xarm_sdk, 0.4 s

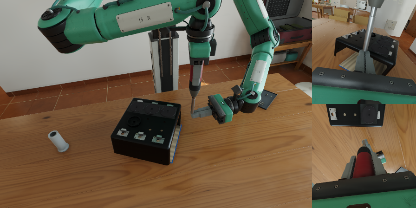R 541 -25 322, 0 -1 -100, -97 26 0, 36. L 542 -15 155, 0 -100 -9, -100 0 0, 1. Camera 963 -194 624, -74 7 -67, 16 98 -8
right.set_servo_cartesian([541.4, -24.5, 321.5, -180.0, -0.4, -105.1])
right.set_gripper_position(280)
left.set_servo_cartesian([541.6, -15.2, 155.0, -179.7, -84.9, -90.5])
left.set_gripper_position(7)

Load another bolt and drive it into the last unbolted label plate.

right.set_servo_cartesian([542.3, -24.7, 322.3, -179.8, -0.1, -105.1])
right.set_gripper_position(3)
left.set_servo_cartesian([541.5, -15.8, 155.0, -180.4, -84.9, -89.8])
left.set_gripper_position(123)
